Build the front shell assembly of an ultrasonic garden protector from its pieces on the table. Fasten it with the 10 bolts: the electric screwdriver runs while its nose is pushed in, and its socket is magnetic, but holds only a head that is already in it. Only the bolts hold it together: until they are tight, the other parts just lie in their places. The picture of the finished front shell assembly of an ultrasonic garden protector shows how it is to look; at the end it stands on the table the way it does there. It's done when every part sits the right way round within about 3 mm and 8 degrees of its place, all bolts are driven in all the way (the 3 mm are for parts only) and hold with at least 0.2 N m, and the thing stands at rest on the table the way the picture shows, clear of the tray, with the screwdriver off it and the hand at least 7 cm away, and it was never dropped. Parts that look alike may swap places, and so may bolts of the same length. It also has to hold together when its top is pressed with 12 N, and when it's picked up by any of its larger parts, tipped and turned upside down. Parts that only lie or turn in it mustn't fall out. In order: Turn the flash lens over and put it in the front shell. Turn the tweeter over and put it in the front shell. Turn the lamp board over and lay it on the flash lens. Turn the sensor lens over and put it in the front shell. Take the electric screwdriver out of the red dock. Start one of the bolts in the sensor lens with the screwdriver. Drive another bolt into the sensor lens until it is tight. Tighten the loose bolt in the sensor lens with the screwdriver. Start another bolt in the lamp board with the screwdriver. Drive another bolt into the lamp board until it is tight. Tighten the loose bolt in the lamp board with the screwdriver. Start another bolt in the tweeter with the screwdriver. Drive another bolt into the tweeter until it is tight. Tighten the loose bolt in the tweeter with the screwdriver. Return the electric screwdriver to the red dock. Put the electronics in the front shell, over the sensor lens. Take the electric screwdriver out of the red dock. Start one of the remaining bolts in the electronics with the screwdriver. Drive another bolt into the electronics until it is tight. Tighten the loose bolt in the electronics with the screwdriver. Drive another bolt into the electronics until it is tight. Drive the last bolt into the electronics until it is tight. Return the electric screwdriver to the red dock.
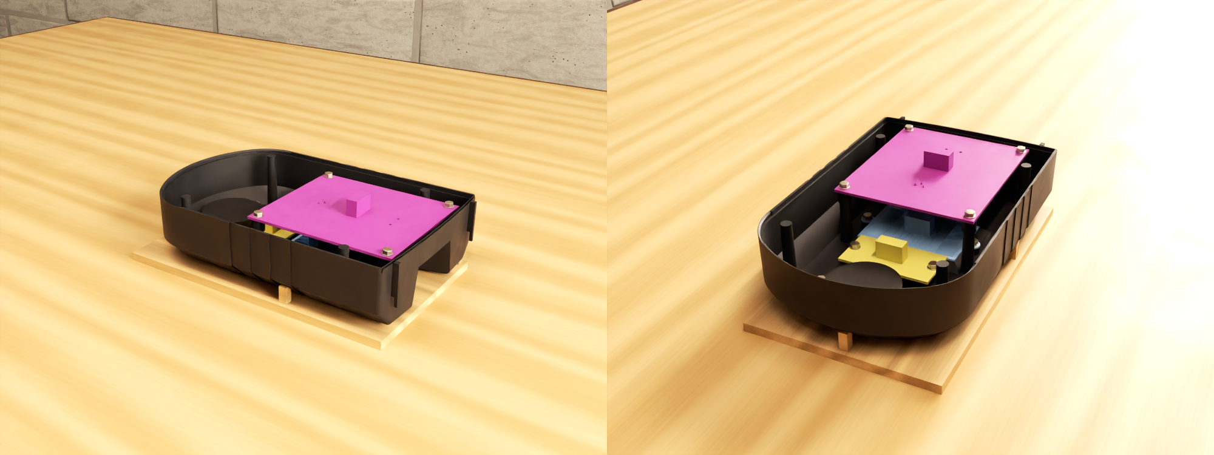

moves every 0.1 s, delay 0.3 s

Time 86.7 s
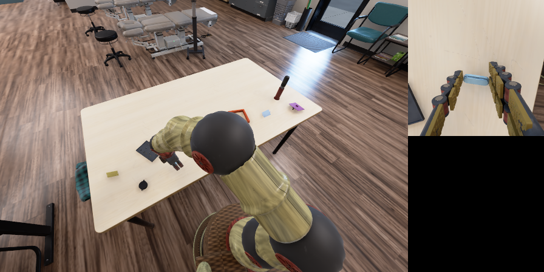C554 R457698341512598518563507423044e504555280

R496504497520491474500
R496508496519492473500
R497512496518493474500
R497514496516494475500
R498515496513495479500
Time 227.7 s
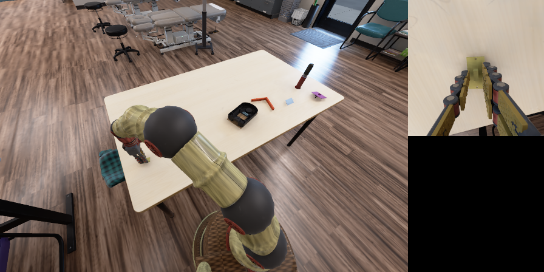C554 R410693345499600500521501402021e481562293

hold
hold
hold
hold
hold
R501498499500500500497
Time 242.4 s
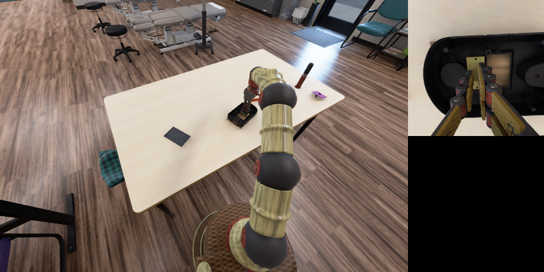C554 R570689437499600501428500430007e556581339

R499498499
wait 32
R500498498500500500504
hold
hold
hold
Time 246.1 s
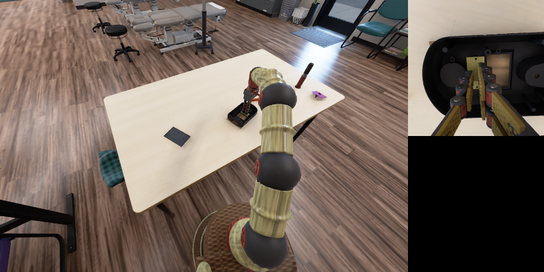C554 R570689437499600501428500430007e556581339

hold
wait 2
R499496499
R499494499500500500506
R499488499
R500483499500500500515
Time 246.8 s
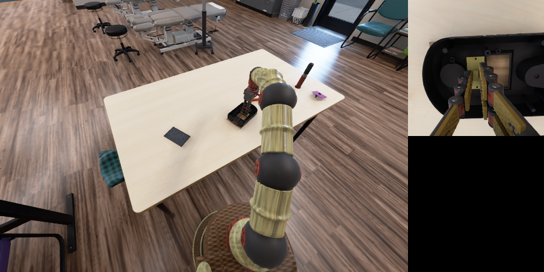C554 R570689436499600501428500430011e556581339

R500476499
R500474499500500500514
R499477499
R499484499
R499491499
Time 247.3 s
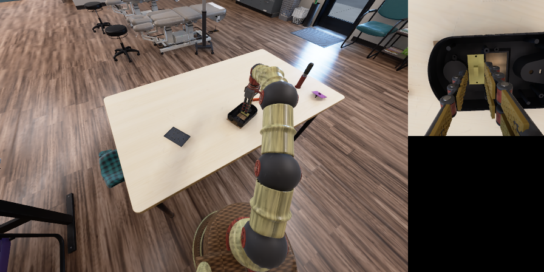C554 R570683436499600501428500430032e555579338

hold
hold
hold
hold
hold
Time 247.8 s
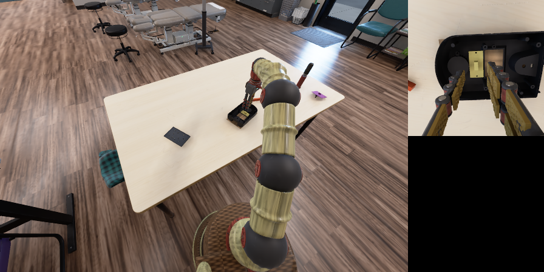C554 R570676437499600501428499430038e555576337

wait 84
R500496499
R500492499
R500485499
R499475498
R499464498
R499455499
R499450499
R499447499
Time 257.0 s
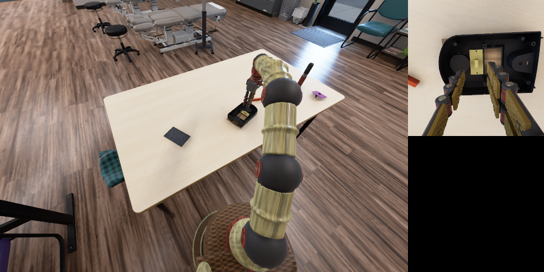C554 R570670436499600501428500430038e555575335

R499449498
R499455499
R500464499
R499475498
R499484498
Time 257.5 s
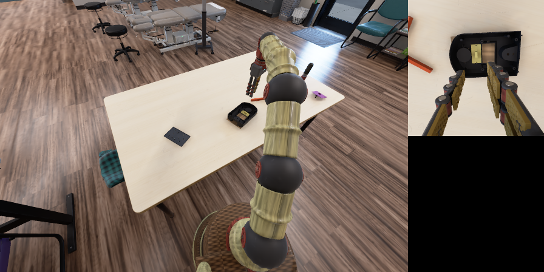C554 R570645437499600501428500430038e555569333

R499492498
hold
hold
hold
hold
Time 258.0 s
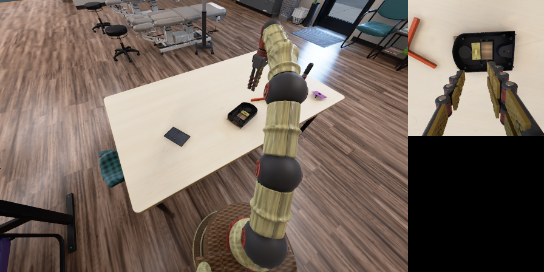C554 R570636437499600501428500430038e555568333

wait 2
B501498500
B503493500
B506486500
B509479500
B512472500
B514465500
B517458500
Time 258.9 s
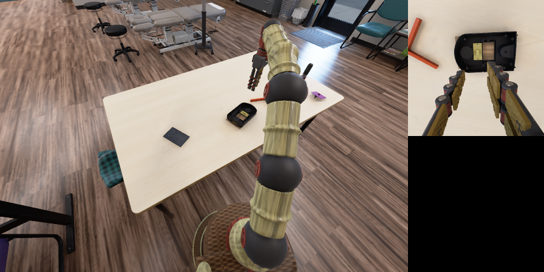C554 R571636437499600501428500430038e556568333

B520452500
B522447499
B524442499
B526438500
B527434500
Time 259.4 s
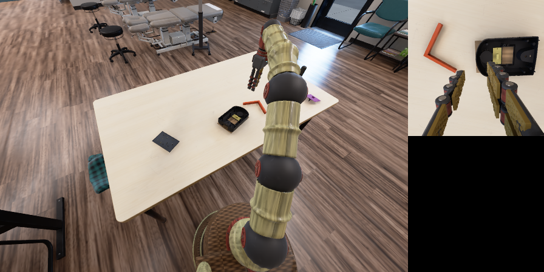C554 R571636437499600501428500430038e555569333

B528432500
B529430499
B530428499
B530428500
B530428500
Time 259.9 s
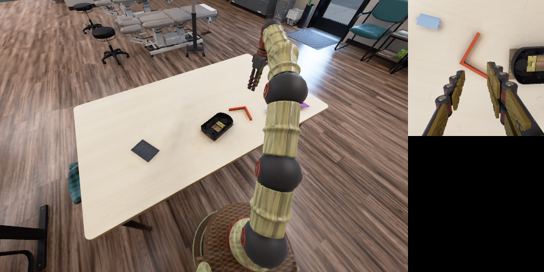C554 R570636437499600501428500430038e555569333

B529430500
B528432499
B527435499
B526437500
B524442500
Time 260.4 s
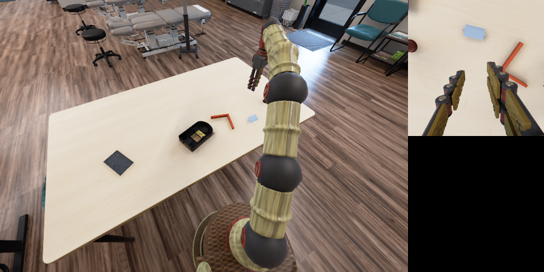C554 R570636437499600501428499430038e554568332

B522447500
B520452500
B517458500
B514464500
B512471500
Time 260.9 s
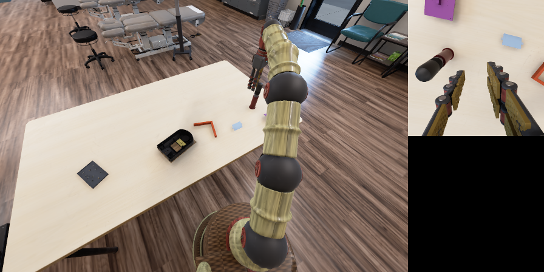C554 R570636436499600500428499430038e554568332

B509478500
B506486499
B503493500
hold
hold
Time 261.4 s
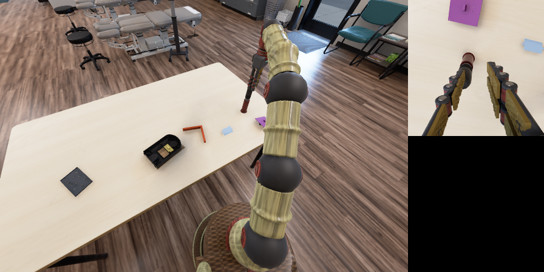C554 R570636436499600501428499430038e555568333

hold
hold
hold
hold
hold
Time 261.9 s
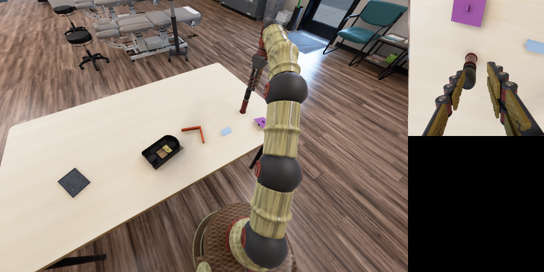C554 R570636437499600501428500430038e555568333

hold
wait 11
R499498498500500500504
R496499496499501499500
R491499493497502498514
R483503488493503496500
